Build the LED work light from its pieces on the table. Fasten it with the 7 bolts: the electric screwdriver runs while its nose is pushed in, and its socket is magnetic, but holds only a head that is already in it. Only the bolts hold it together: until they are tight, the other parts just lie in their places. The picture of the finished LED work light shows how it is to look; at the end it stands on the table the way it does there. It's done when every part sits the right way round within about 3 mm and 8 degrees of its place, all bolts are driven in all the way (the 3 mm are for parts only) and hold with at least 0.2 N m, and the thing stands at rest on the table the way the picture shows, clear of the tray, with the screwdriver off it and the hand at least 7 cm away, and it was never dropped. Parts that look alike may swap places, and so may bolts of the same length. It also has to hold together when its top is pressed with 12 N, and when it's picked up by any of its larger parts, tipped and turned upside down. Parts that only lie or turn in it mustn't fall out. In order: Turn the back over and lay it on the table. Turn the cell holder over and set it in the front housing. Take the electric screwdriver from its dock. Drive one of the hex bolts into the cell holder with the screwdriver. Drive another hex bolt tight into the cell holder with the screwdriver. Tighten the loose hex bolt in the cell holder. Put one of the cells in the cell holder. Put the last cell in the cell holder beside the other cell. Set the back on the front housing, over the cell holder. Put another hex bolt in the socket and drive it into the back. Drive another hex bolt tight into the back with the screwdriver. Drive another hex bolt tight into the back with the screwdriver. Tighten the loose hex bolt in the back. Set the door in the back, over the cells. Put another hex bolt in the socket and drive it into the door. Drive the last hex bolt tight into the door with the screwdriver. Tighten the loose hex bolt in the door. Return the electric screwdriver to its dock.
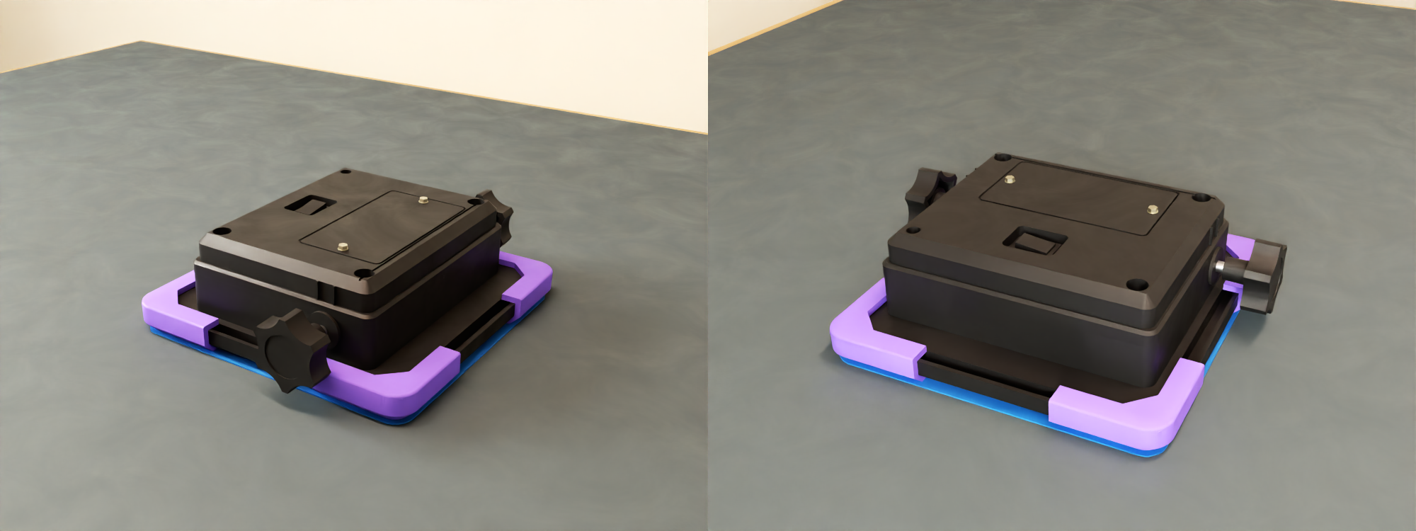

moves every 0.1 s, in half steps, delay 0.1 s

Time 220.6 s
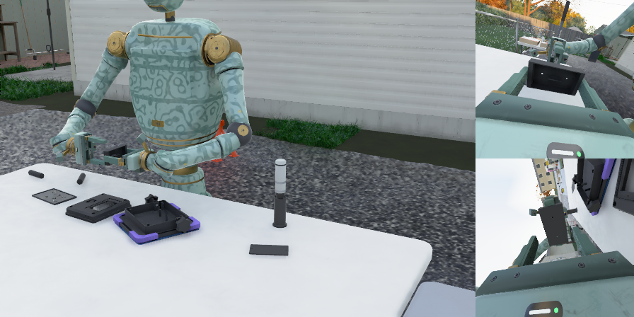C517 R375637726587505450495600501068e332614824 L389637717413505549549497587095e501619723

R434520555518482561500 L543528449502470444500
R433524557520480571500 L555530439501466436500
R433522557520478575500 L561532436499464431500
R435520560520478575500 L566532434502464430500
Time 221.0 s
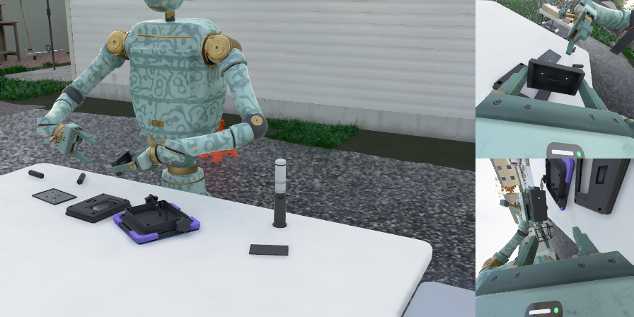C517 R361641738580548464452587510068e317599829 L399643706414542530524481595095e514604711

R433516561522480576500 L566532434502464430500
R431514559522480574500 L566532434502462430500
R430512557522480574500 L568532435500462429500
R430510555520480571500 L569530437500462427500
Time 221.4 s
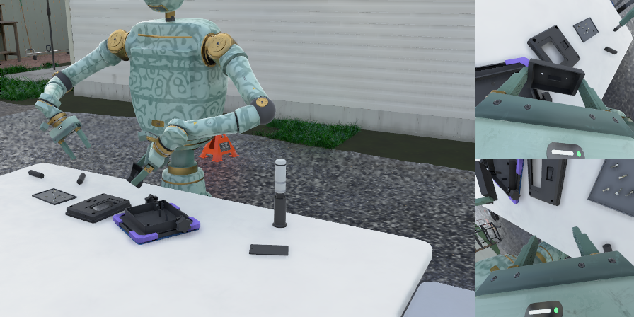C517 R346644750546587484413548510068e310586830 L412650692440579510486477596095e514592701

R432506553519482567500 L571528441502462428500
R446504541515486553500 L568530445501464432500
R464504527511490536500 L563534450501470437500
R484502514507494519500 L545540466500478454500
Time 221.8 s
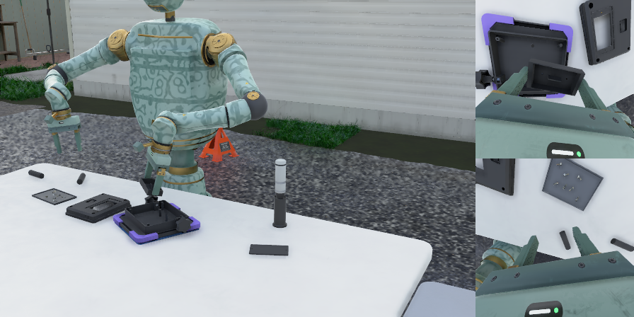C517 R334645760506600498400506503068e308583829 L427656680483598500453492588095e504589695

L526544485502488474500
L512540498502496488500
L504532503
L500518502
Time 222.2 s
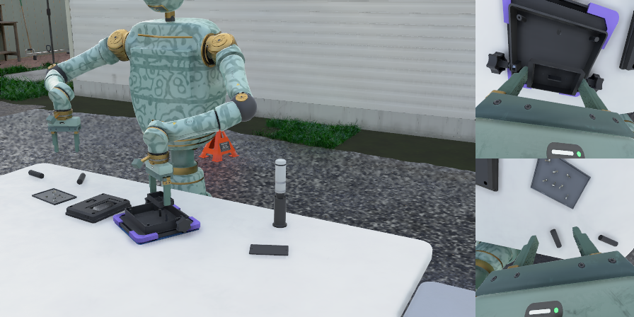C517 R332646761500600500400500501068e308583829 L432665676500600500446500584095e499591695

hold
L500500502
L500500502
R500500502
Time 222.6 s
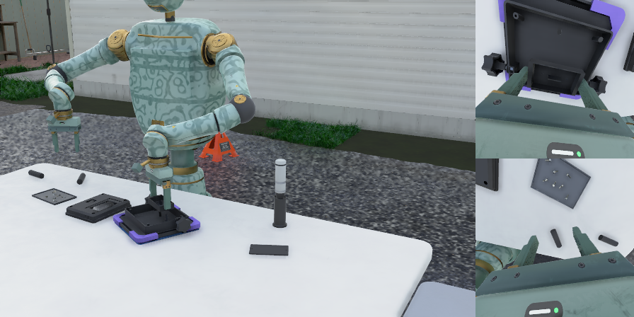C517 R332646761500600500400500501068e308583829 L432666677500600500446500584095e499592695

hold
hold
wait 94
L500500500
L503508496
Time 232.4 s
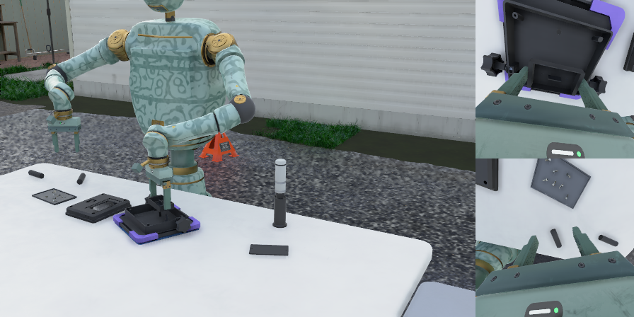C517 R332646761500600500400500501068e308583829 L432667676500600500446500584095e499592695

L505518495
L507522493
L507520493
L505512497498500502500
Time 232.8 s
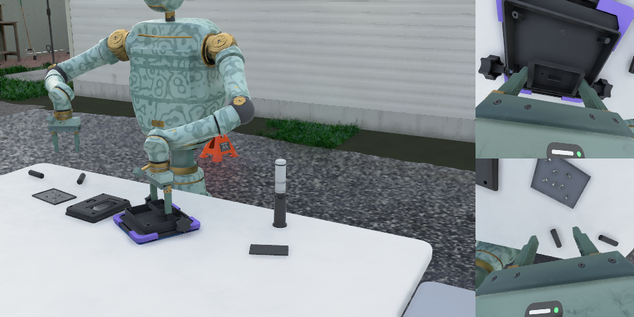C517 R332646761500600500400500501068e308583829 L433671675500600500446500584095e498593696

L502506500
hold
hold
hold
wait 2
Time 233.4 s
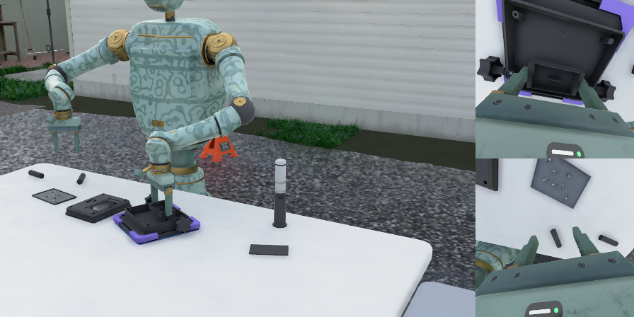C517 R332646761500600500400500501068e308583829 L433671675499600500446500584095e499593696

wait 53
L502502500
L506500501
L508498501
hold
hold
hold
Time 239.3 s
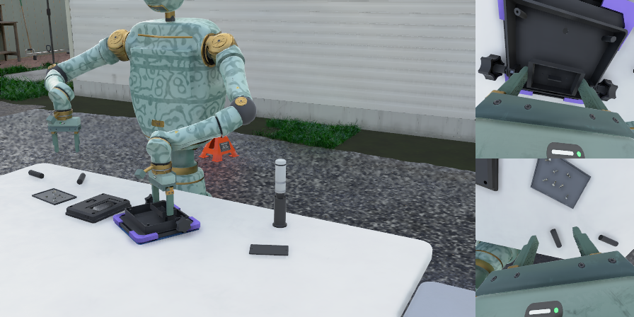C517 R332646761500600500400500501068e308583829 L434671675500600499446500584095e500593696

hold
L500500500
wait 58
L500498502
L497496504
hold
hold
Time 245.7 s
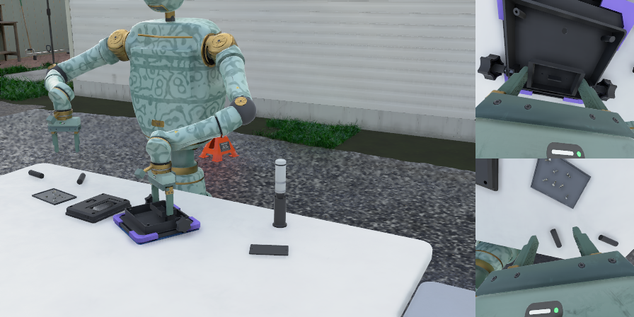C517 R332646761500600500400500501068e308583829 L434671675500600499446500584095e500593696

hold
L502502500
hold
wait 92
L500498502500500500514
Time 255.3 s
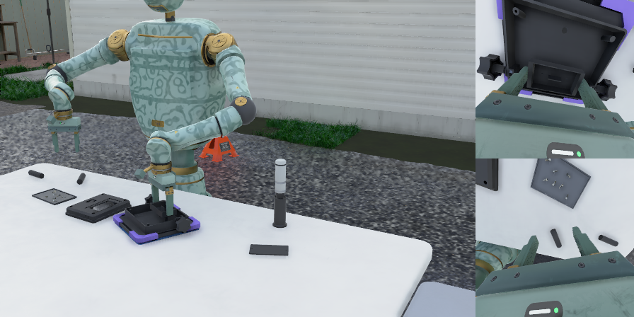C517 R332646761500600500400500501068e308583829 L434671675500600499446500584095e500593696

L500498502500500500511
hold
L500500500
L500496500
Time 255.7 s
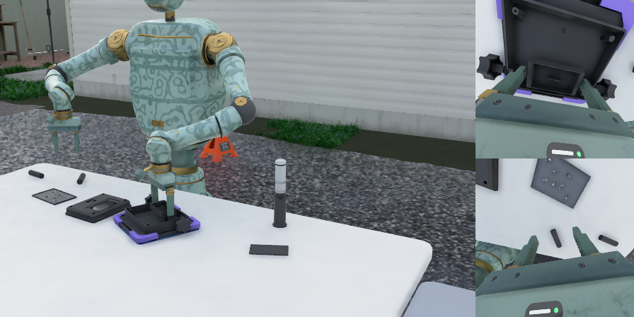C517 R332646761500600500400500501068e308583829 L434671675500600499446500584106e500593696

L500480500
L502460498
L508440499
L524432501500498500495
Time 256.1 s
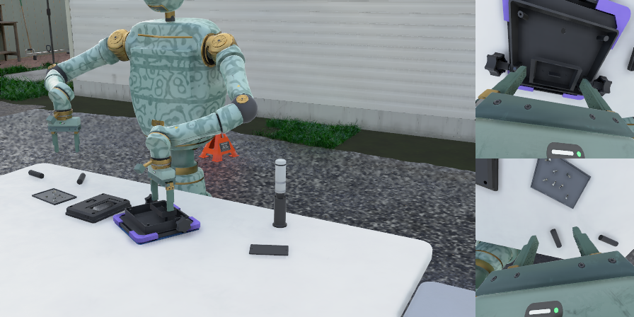C517 R332646761500600500400500501068e308583829 L434664675499600499446500584106e502590695

L552438501
L577450501502496498491
L589456498502494498500
L593458497502494500495
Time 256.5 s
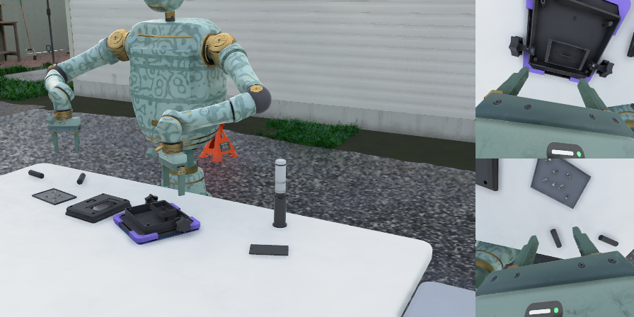C517 R332646761500600500400500501068e308583829 L448652675500600499444500583097e516581696

L595460497500494500500
L595462497500494498496
L593460499502494498500
L591458499502494500495
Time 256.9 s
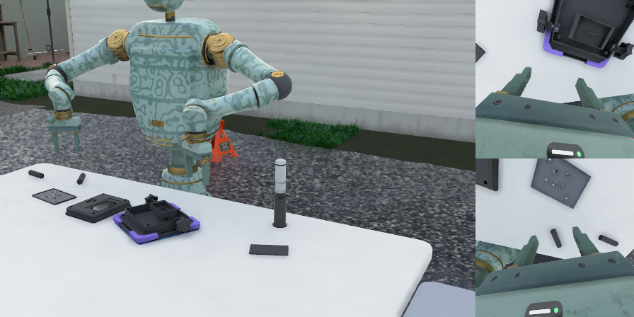C517 R332646761500600500400500501068e308583829 L468644675500600500440500580088e532571702

L591458499500494500500
L591460499500494498496
L589460496502494498500
L587460496502494500495
